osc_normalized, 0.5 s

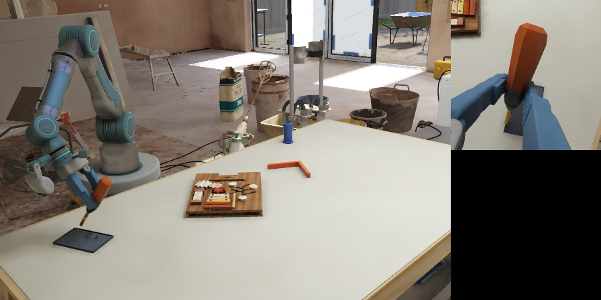R 475 -342 119, 49 25 -84, 37 -93 -6, 33. Base. Camera 1688 -878 713, -71 62 -34, 67 74 -5

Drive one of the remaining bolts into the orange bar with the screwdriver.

[0.158, 0.011, -0.177, -0.187, 0.424, -0.190, 0.57, 0.000, 0.000, 0.000]
